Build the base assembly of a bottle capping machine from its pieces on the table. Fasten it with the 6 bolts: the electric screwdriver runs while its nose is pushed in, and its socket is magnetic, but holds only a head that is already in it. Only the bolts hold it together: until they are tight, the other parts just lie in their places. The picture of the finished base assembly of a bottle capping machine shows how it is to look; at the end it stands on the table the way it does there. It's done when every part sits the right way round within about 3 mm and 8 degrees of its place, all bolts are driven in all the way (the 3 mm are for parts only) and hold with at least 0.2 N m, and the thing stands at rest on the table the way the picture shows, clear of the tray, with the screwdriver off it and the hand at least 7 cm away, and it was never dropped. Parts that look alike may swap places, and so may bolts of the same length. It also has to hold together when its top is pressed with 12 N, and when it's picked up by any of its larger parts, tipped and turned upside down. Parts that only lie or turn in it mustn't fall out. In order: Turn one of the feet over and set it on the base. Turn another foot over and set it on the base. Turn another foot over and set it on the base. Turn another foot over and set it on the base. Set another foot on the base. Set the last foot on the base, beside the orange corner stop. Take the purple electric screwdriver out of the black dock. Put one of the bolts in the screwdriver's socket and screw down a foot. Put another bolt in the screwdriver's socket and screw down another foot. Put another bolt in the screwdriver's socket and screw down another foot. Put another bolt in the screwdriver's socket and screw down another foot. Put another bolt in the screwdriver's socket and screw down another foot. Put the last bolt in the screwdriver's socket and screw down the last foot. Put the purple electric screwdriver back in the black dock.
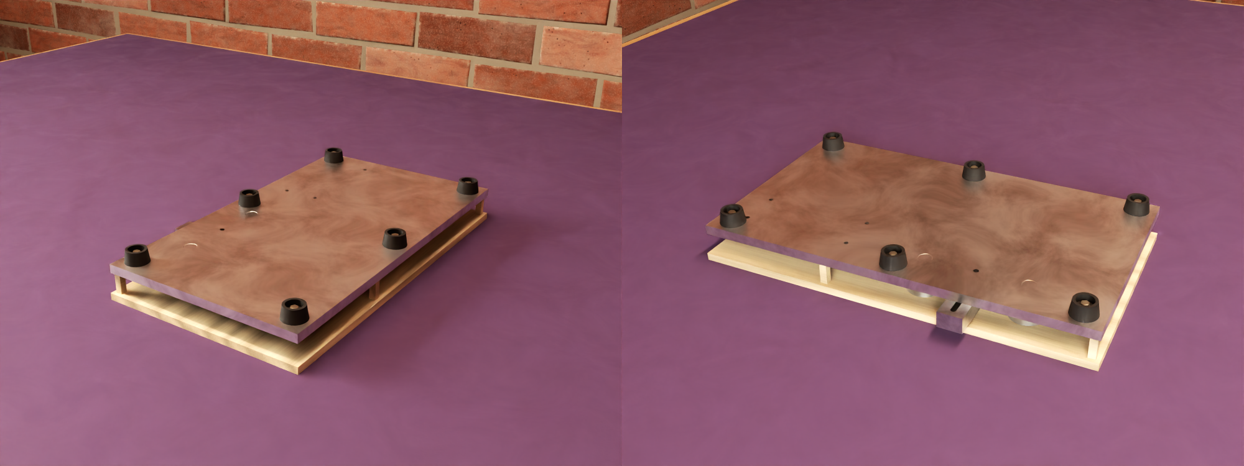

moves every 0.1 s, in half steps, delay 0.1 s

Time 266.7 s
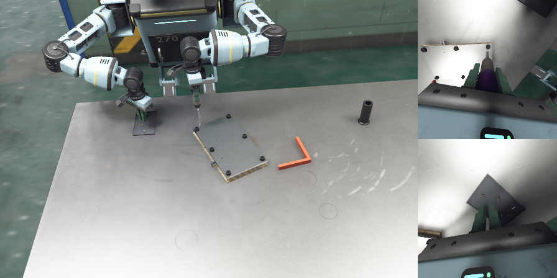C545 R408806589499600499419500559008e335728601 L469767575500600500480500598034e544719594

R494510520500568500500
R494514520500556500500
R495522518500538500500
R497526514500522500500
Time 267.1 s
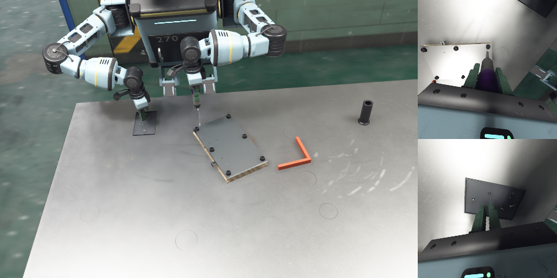C545 R407808593499600499457500590008e334731602 L469767575500600500480500598034e544719594

R499522511
R500514504e501502498
hold
hold
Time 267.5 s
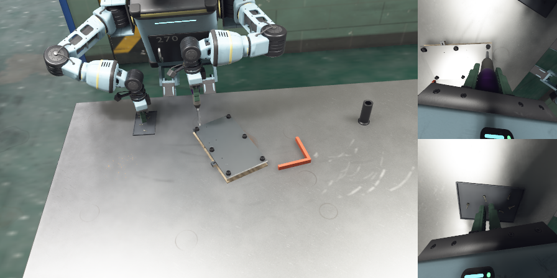C545 R406813595499600499466500594008e333734603 L469767575500600500480500598034e544720594

R500500500
hold
hold
hold
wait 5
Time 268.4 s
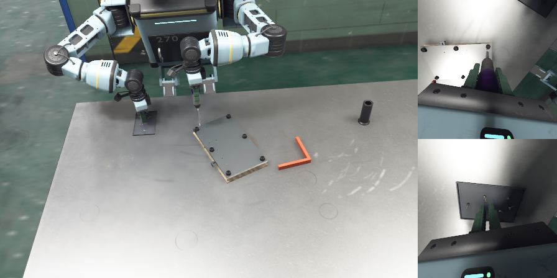C545 R406813595499600499466500594008e334734603 L469767575500600500480500598034e544720594

hold
hold
hold
hold
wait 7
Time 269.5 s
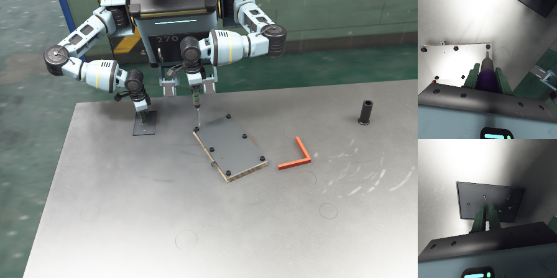C545 R406813595499600499466500594008e334734603 L469767575500600500480500598034e544720594

hold
hold
hold
hold
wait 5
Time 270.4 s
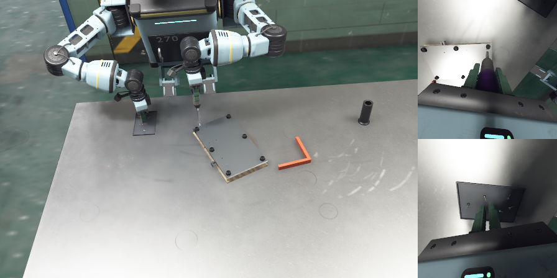C545 R406813595499600499466500594008e334734603 L469767575500600500480500598034e544720594

hold
hold
hold
hold
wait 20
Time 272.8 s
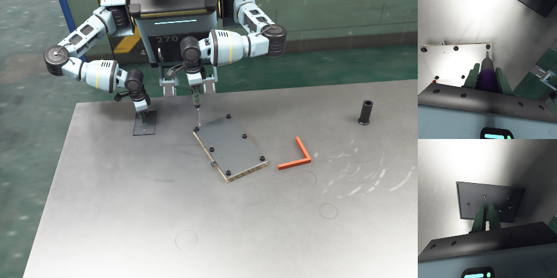C545 R406813595499600499466500594008e334734603 L469767575500600500480500598034e544720594

hold
hold
hold
hold
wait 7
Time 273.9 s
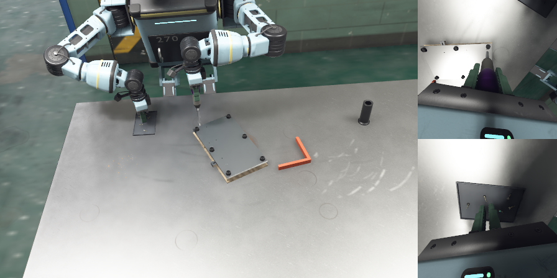C545 R406813595499600499466500594008e334734603 L469767575500600500480500598034e544720594

hold
hold
hold
hold
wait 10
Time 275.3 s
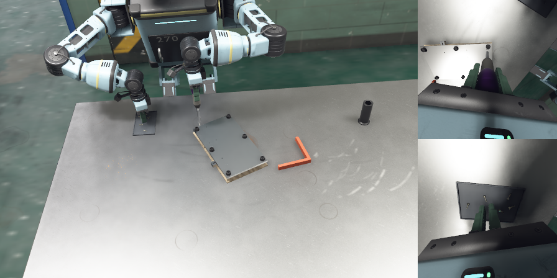C545 R406813595499600499466500594008e334734603 L469767575500600500480500598034e544720594

hold
hold
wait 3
L496500500
L488502498
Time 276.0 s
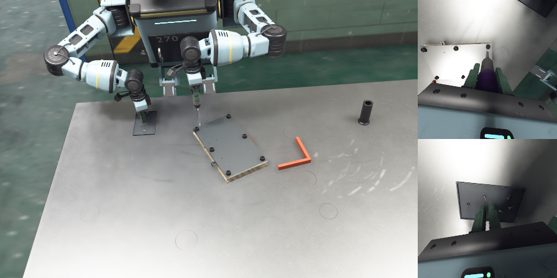C545 R406813595499600499466500594008e334734603 L469767575500600500480500598034e544720594

L483506498
L485508499
L489510499
L496510500
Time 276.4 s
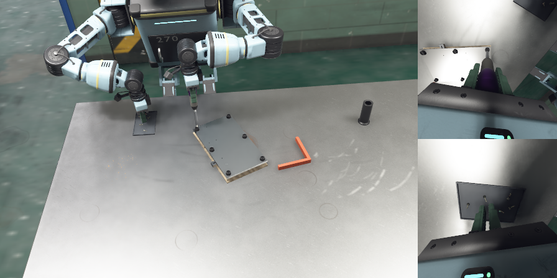C545 R406813595499600499466500594008e334734603 L465769575500600500480500598034e541720593

L500506500
hold
hold
hold
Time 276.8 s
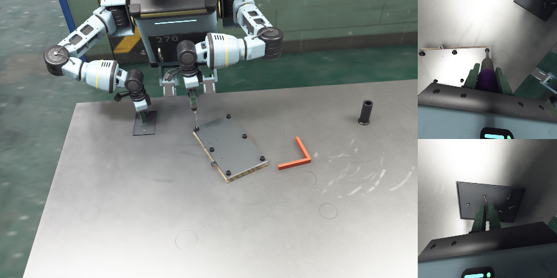C545 R406813595499600499466500594008e334734603 L465770575500600500480500598034e540721593

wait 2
L498500499
L499502497
L498506499
L500508500
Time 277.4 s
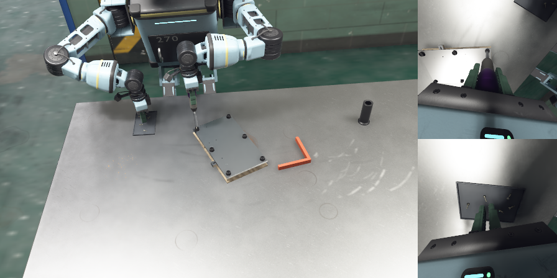C545 R406813595499600499466500594008e334734603 L465771574500600500480500598034e540721593

L499510502
L500510500
L500506500
L500502500
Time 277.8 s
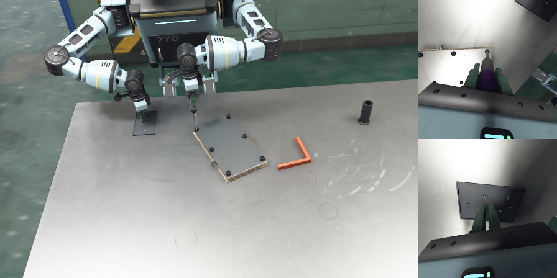C545 R406813595499600499466500594008e334734603 L465773574500600500480500598034e540723593

L500504500
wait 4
L500502500
L499500502
hold
hold
L499502497
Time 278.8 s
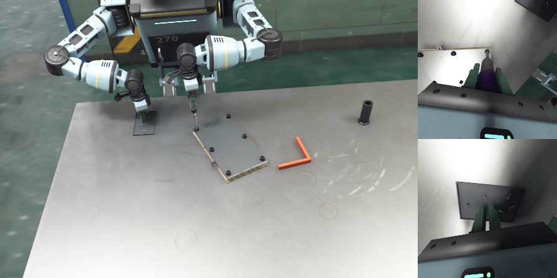C545 R406813595499600499466500594008e334734603 L465773575500600500480500598034e540723593

L502502496
L504502497
L504502500
L503502504
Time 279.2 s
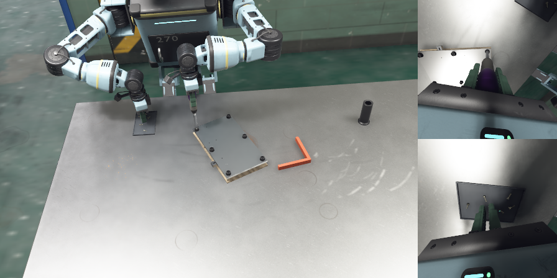C545 R406813595499600499466500594008e334734603 L465773574499600500480500598034e540723593

L501502507
L497502505
L494502499
L496502495
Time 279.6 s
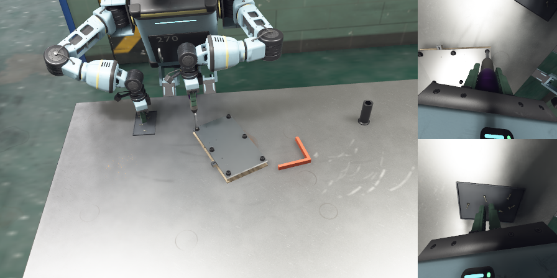C545 R406813595499600499466500594008e334734603 L465773575500600499480501598034e541723593

L499502493
L503502495
L506502497
L507502499
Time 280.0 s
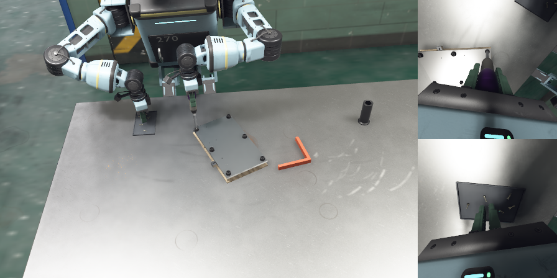C545 R406813595499600499466500594008e334734603 L465773574500600500480500598034e540723592

L504502505
L500500509
L496500507
L495500502
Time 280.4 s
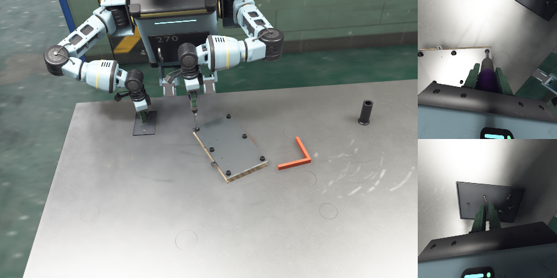C545 R406813595499600499466500594008e334734603 L466773575499600499480501598034e541723593

L497500496
hold
hold
L500500500
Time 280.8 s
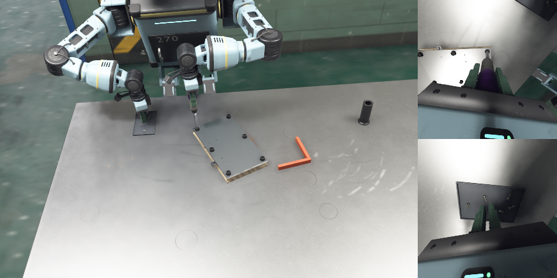C545 R406813595499600499466500594008e334734603 L465773575500600500480500598034e540723593

hold
hold
L500504500
L500508500
L500510500
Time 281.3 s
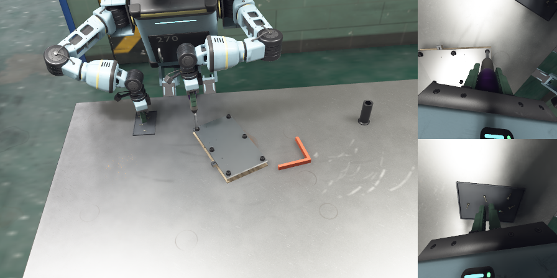C545 R406813595499600499466500594008e334734603 L465773575500600500480500598034e540723593

L500510500
L501510498
hold
L500508500
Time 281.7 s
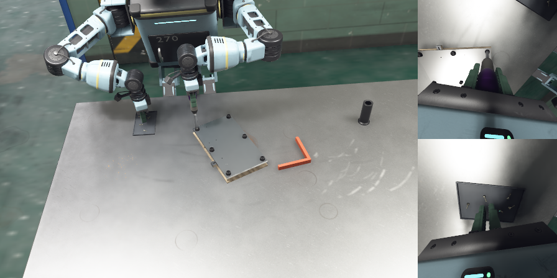C545 R406813595499600499466500594008e334734603 L465774575500600500480500598034e540723593

L500508500
hold
hold
L500510500
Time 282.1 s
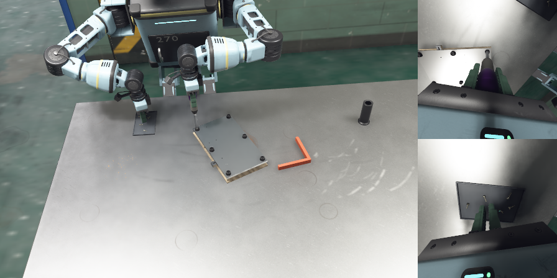C545 R406813595499600499466500594008e334734603 L465774575500600500480500598034e540724593

hold
L500508500
R498502499
R496506498
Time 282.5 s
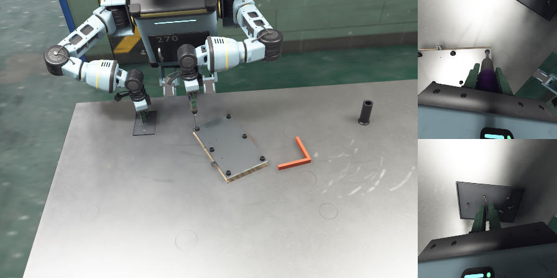C545 R406813595499600499466500594008e334734603 L465774575500600500480500598034e540724593

R493508496
R493508496
R493508496
R495510497
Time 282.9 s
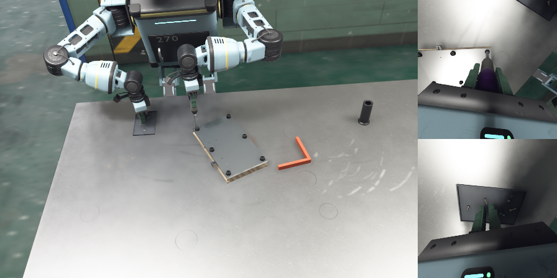C545 R405814595499600499466500594008e333735603 L465774575500600500480500598034e540724593

R496510498 L500510500
R498508499
R499508497500502500500 L500508500
R499510497
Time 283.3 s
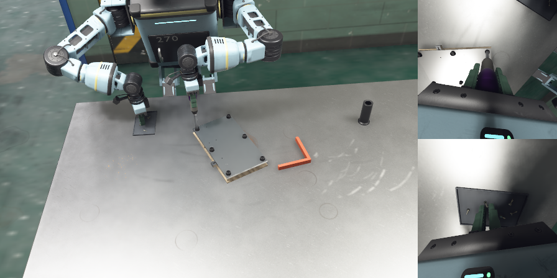C545 R404816594499600499466500594008e332736604 L465774575500600500480500598034e540724593

R501510498
R501508498
R500500500
L501510498
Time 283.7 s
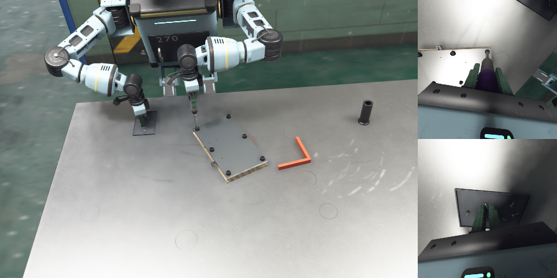C545 R404818594499600499467500594008e333736604 L465774575500600500480500598034e540724593

hold
L500508500
hold
hold
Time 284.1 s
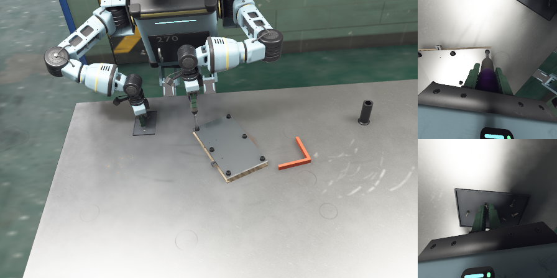C545 R404818594499600499467500594008e333736604 L465774575500600500480500598034e541724593

hold
R501500498500500500497
L500508500
L500510500
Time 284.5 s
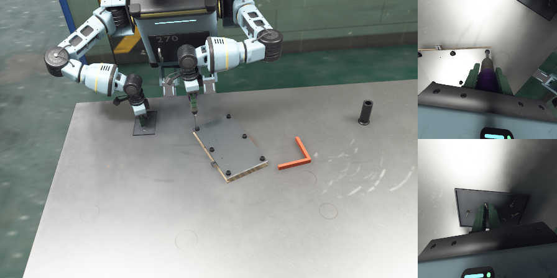C545 R404818594499600499467500594008e333736604 L465774575500600500480500598034e540724593

hold
hold
hold
hold
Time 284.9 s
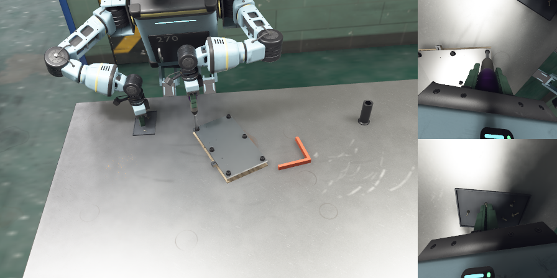C545 R404818594499600499467500594002e333736604 L465775575500600500480500598034e540724593

hold
hold
hold
L500510500
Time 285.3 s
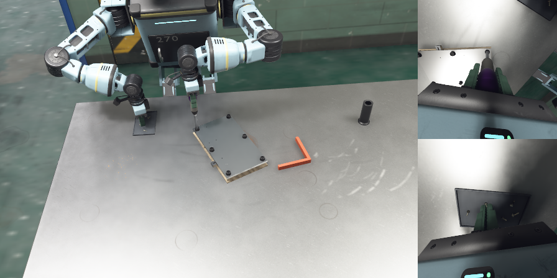C545 R404818594499600499467500594002e333736604 L465775575500600500480500598034e540724593

hold
hold
hold
hold
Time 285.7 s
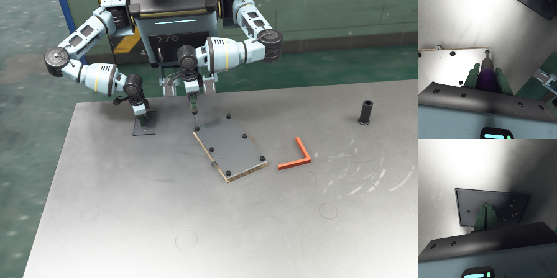C545 R404818594499600499467500594002e333736604 L465775575500600500480500598034e540724593

hold
hold
hold
hold
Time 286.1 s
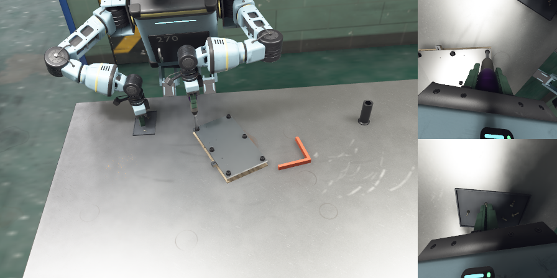C545 R404818594499600499467500594002e333736604 L465775575500600500480500598034e540724593

hold
hold
hold
L500510500e499528502
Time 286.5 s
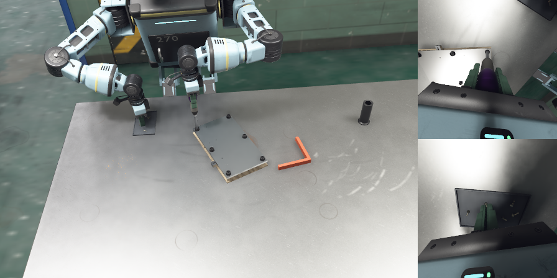C545 R404818594499600499467500594002e333736604 L465775575500600500480500598034e541724593

hold
hold
hold
hold
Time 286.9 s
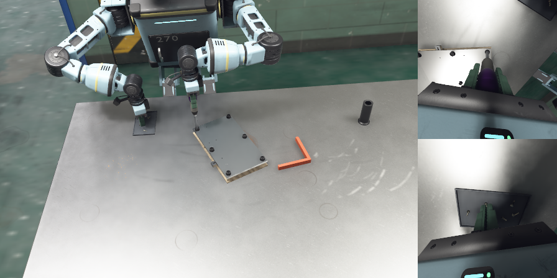C545 R404818594499600499467500594002e333736604 L465775575500600500480500598034e540727593

hold
hold
hold
hold
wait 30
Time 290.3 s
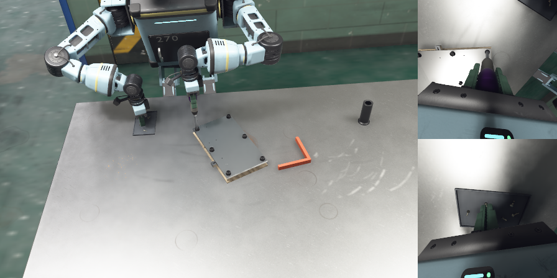C545 R404818594499600499467500594002e333736604 L465775575500600500480500598034e540727593

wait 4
R500494500 L500504500
R500486500 L500498500
R502470496 L500488500
R505454491 L498478499
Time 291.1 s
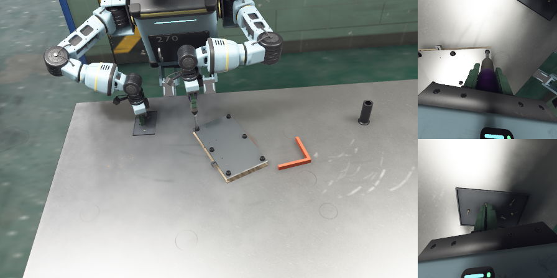C545 R404816594499600499467500594002e332736604 L465774575500600500480500598034e540727593

R513444480501498498500 L490458497
R520444470501496498500 L481446497
R524454463497486492500 L464444488
R525466461494472486500e499480497 L441446478
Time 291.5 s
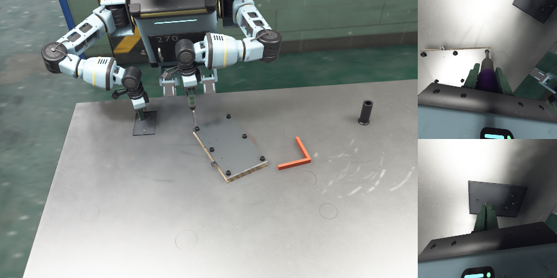C545 R406806591500600500466501594002e333730603 L464768574500600500480500598034e538723592

R519484467491458477500 L427448475
R515494476488448471500 L418450475e415454489
R511498483485444469500 L416452474e414440496
R513498484480442469500e464508535 L418456475500502500500
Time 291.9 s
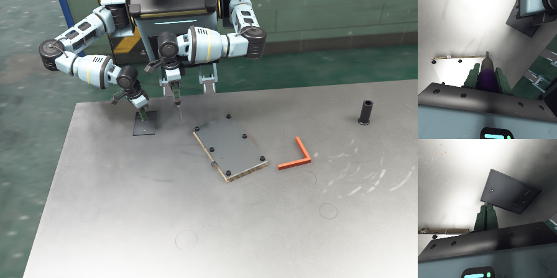C545 R412800583517598496440513579002e330728605 L448755569500600500480500598034e522715589

R515498485476440469500 L439468479
R515492481471442469500 L459472483
R515498485467446472500 L481490492
R513492484463446472500
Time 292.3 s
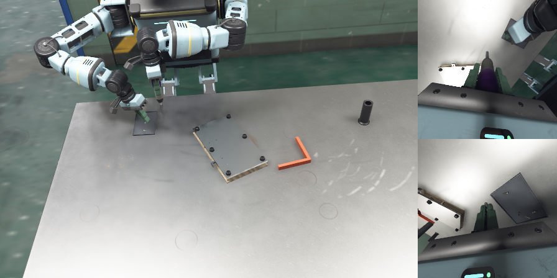C545 R414799579542591493419541542002e323730613 L434748564500600501481499598034e506707589

R511492483461448471500 L500498500
R511494483460452472500
R512494486458456476500e488512519
R510494485457462475500
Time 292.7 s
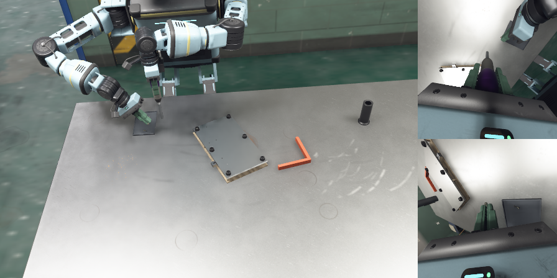C545 R417798576561578489421562500002e319734619 L434747564500600500481500598034e505707589

R510494485456464477500e491544529
R509494487453466478500e495562536
R508494489451468477500e499568536
R509494487447470477500e504574536
